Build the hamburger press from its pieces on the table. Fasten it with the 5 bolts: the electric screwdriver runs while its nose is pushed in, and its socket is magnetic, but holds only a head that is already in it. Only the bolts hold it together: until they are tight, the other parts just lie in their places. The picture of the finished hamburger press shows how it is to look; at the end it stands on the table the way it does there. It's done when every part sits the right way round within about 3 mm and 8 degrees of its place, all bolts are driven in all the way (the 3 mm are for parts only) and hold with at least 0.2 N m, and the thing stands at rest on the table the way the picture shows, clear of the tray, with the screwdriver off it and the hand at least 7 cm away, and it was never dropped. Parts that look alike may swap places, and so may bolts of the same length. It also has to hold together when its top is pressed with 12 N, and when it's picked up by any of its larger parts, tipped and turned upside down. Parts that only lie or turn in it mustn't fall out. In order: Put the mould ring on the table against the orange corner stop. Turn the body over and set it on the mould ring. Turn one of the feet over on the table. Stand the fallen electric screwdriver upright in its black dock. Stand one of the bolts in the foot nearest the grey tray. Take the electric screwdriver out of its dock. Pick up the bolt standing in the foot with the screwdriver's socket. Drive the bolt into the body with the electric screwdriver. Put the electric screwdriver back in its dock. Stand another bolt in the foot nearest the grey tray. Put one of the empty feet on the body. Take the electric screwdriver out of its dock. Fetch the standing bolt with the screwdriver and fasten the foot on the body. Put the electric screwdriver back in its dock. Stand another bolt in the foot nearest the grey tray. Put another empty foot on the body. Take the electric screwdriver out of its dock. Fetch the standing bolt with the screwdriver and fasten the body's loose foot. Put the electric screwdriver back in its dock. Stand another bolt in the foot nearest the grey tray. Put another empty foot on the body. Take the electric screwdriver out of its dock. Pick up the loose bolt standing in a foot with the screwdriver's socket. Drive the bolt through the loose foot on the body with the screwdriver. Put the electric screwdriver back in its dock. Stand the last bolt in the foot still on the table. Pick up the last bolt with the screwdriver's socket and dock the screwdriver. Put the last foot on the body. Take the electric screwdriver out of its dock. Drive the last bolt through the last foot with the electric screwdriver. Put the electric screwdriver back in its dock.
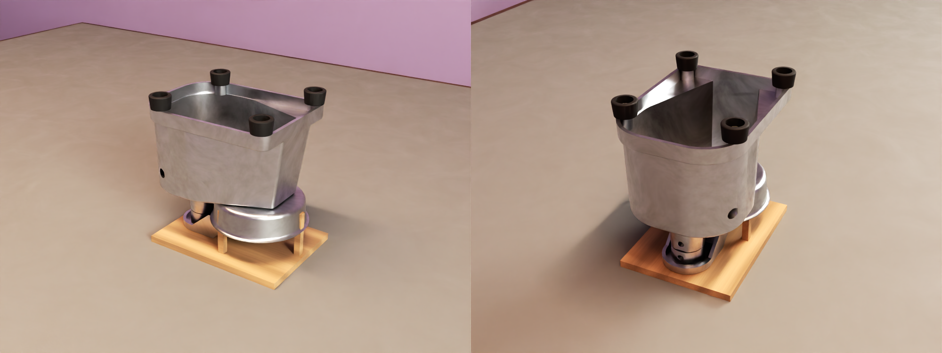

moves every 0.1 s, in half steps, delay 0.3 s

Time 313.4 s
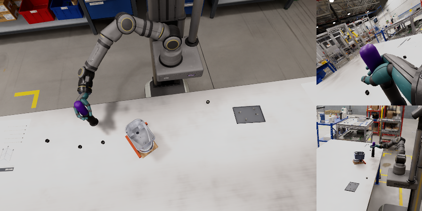C562 R411682333560527425422500438016t513528605i518562606m504550605e457636430

Rt500505500m500495500
Rt500503498i500497499m500499499
Rt500506497i500494499m500499498
Rt501509495i500492498m500497497
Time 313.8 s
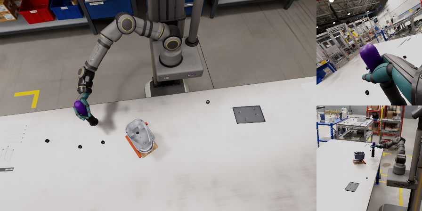C562 R411682333560527425422500438008t513533605i518562606m503545606e457636430

Rt500507497
Rm500497499
Rt499502500i500499500
Ri500500501
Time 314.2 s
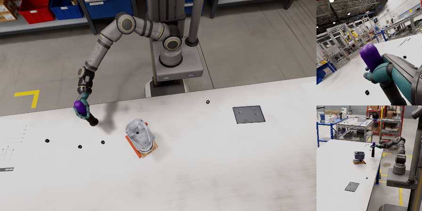C562 R411682333560527425422500438000t514539602i518556604m503544604e457636430

hold
Rt500504499m500497499
Ri500498500
hold
hold
hold
Rm501497499
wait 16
Rt499504499i500498499
hold
hold
Rt500505498
R502486499t500506498
R502466499
R504436498t500505498
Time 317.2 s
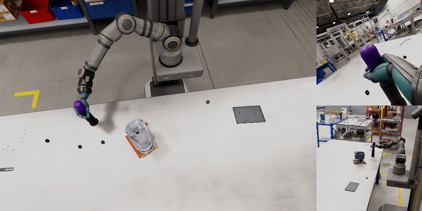C562 R411682333560527425422500438000t513538603i518553604m504543604e457636430

R504410498
R502394499
R502388499m500496498
R500394500
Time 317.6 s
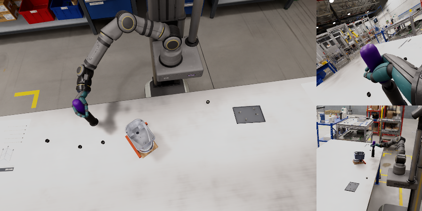C562 R411677333560527425422500438000t513539603i518553604m504543604e458634430

R500402500499500503500
R509418500
R521434500
R548458501
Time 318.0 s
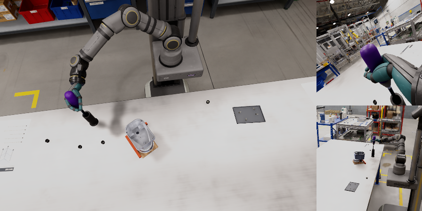C562 R411660333560527424422500438000t513539603i518553604m504542604e463627430

R578482501
R601506502t500504499
R612524501502500499500
R614536500e557460521
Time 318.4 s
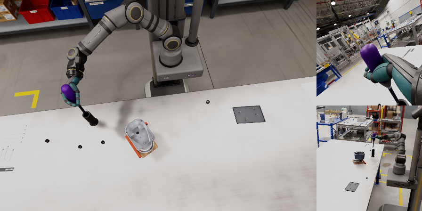C562 R415650333559527424422499438000t513539603i518553604m504542604e467622431

R614540500502500499500t500505498m500497499
R612542501
R611542504
R611540504
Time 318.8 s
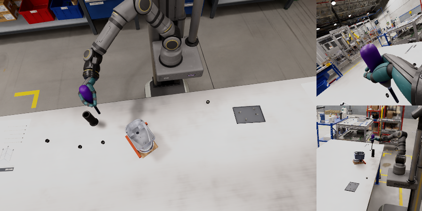C562 R432653333559527424421499439000t513538603i518553604m504542604e477614434

R610540502
R603538501500500500500
R593536500
R577530499m500497498
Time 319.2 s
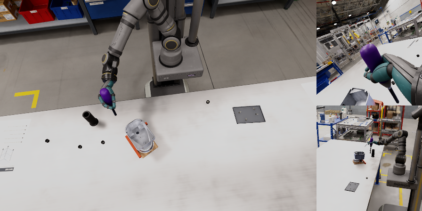C562 R450660333559526424421499439000t513539603i518553604m503542604e486609435

R563522498t499504499
R542514498503500501500
hold
R508502498t500505498
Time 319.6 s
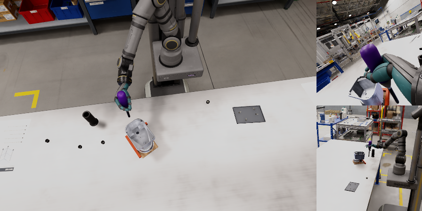C562 R464666333559526423421499439000t513539603i518553604m503542604e493607434

hold
hold
hold
Rt500504499
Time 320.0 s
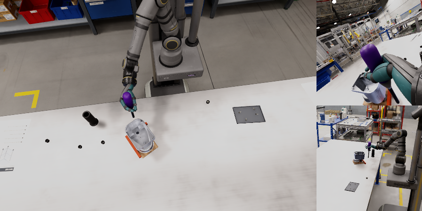C562 R468667333559527424421500439000t513539603i518553604m503542603e496606433

B499504500
B498511500
B496522500
B495532500
Rm501498499 B493542500
B491551500
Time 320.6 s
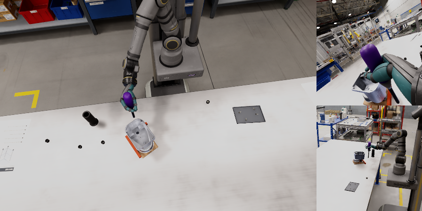C562 R469667333559527424421500439000t513538603i518553604m503542603e497606434

B489558500
B489564500
B488569500
B488573499
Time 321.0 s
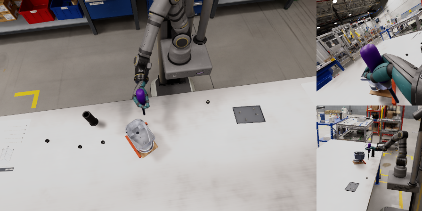C562 R484667338559527424421500439000t513538603i518553604m504542603e512606438

B487575499
B487575500
B487573500
B488571500
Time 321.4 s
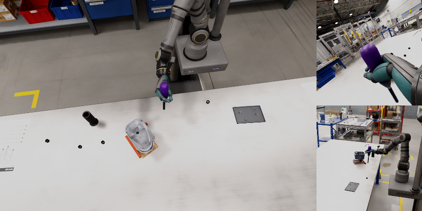C562 R511667345559527424421500439000t513538603i518553604m504542604e538606446

B488566500
B489561500
B490553500
B492545500
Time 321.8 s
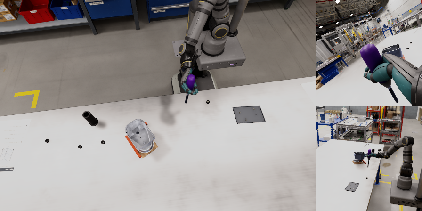C562 R539667354559527424421500439000t513538603i518553604m504542604e566606454

B494536500
B496526500
B497516500
hold
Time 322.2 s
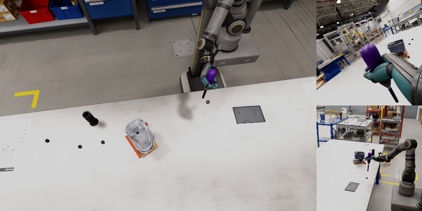C562 R561667360559527424421500439000t513538603i518553604m504542604e588606460

hold
hold
hold
hold
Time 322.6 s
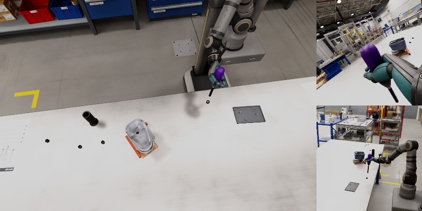C562 R568667362559527424421500439000t513538603i518553604m504542604e595606462

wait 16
Ri500498499
R499492498
R500480496
R500482487t500505498
R495504471
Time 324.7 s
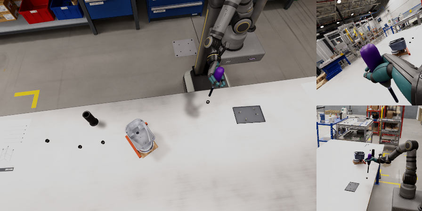C562 R567667362559527424421500439000t513538603i518553604m504542604e595606462

R495532462500498500500
R493554463
R496556475i500500501
R499548485501500502500
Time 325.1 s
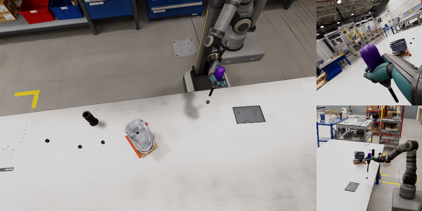C562 R567665360559527424421500439000t514539603i518552603m504542604e595606462

R499536494
Rt499504499
hold
hold
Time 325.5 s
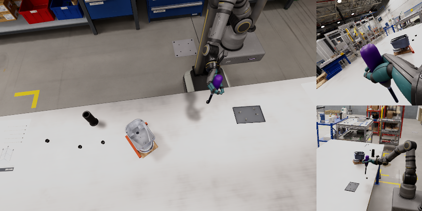C562 R567674355560526424421500438000t514539603i518553604m504542604e584611459

hold
Rt500505498
hold
hold
hold
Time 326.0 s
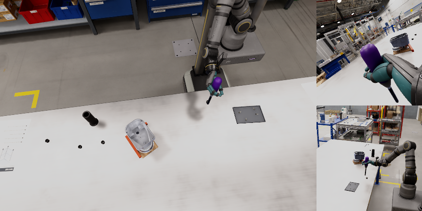C562 R566676355559527424421500438000t513539603i518553604m504542604e582612459

Rt500504499i499498499
hold
hold
Ri500499500m500498500
hold
Rm500498499
hold
hold
hold
hold
Rt499505498
hold
hold
hold
Rt500504499
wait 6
Rt499505498
hold
hold
hold
Rt499504499
R501500502
R502502504504500500500
R502504508506500499500
R505506513508500498500t500505498
R506506515510500497500
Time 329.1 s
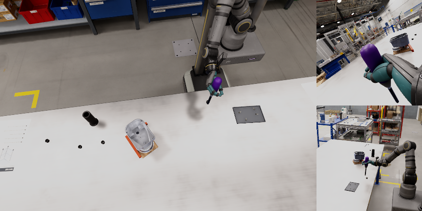C562 R566676355559527424421500438000t513538603i517553604m504542604e582612459

R506508515510500497500
R504506512508500498500
R502508508t499504499
R502506504
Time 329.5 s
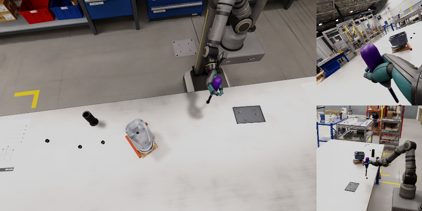C562 R567677357560528425421503438000t513539603i517553604m504542604e583611459

R500504500
hold
Rt500505498
hold
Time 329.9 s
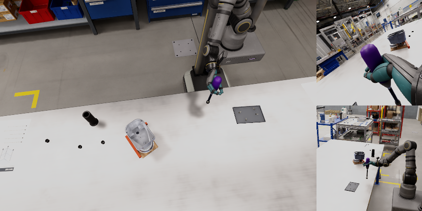C562 R568679359560530426421506439000t513538603i517553604m504542604e584610460

hold
hold
Rt499504499
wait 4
Ri501499500
R500500500
R500502500
R500504500t500505498
R500504500
R500504500
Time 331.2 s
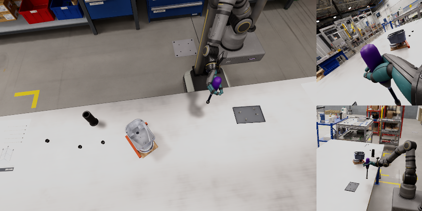C562 R568679358560530426421506438000t513538603i518553604m504542604e584610460

hold
R500504500
Rt500504499
R500498500
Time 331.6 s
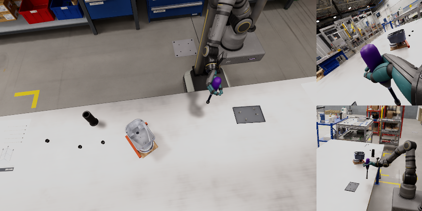C562 R568680359560530426421506438000t513539603i518553604m504542604e583611459

hold
hold
hold
hold
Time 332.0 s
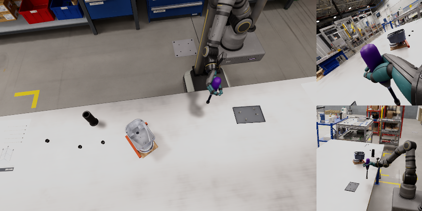C562 R568680359560530426421505438000t513539603i518553604m504542604e583611459

hold
hold
hold
hold
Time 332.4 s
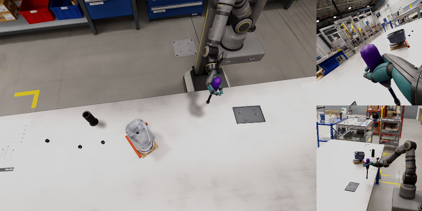C562 R568680359560530426421506438000t513538603i518553604m504542604e583611459

R500500500
R499502498
hold
R499502498500490500500
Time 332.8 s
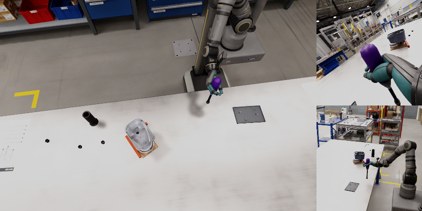C562 R568680359560530426421506438000t513538603i518553604m504542604e583611459

R501502502500474500500
R502500504500462500500
R504500507503454501500
R505500509503452501500
